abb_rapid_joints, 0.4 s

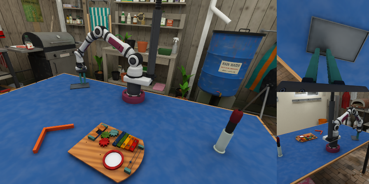R joints 93 55 80 -15 53 22, -25 -483 21, 0 0 -100, 78 -62 0, 17. Camera 786 292 485, -85 -28 -46, -34 94 7
MoveAbsJ [92.8,54.8,79.5,-14.7,53.3,21.7], vmax, fine, tool0;
g_MoveTo 17.0;

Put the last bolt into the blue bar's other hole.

MoveAbsJ [92.3,53.1,81.8,-14.8,53.0,0.1], vmax, fine, tool0;
g_MoveTo 0.0;
